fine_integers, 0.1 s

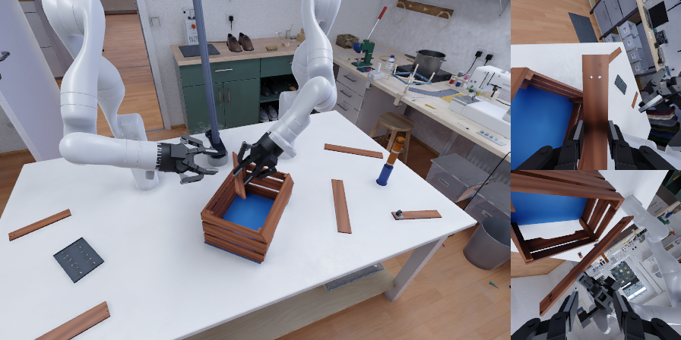R 420 -113 336, 1 94 -35, -81 21 55, 48. L 449 -21 287, 1 -71 -70, -36 -66 66, 31. Camera 1016 -216 807, -71 29 -64, 36 93 3
41978,-11325,33612,-10041,19797,13714,4825,44946,-2148,28727,23175,-4314,1939,3097

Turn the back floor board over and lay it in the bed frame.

41913,-12297,33388,-12101,18826,12039,4825,43417,-3638,27544,24736,-5700,1896,0
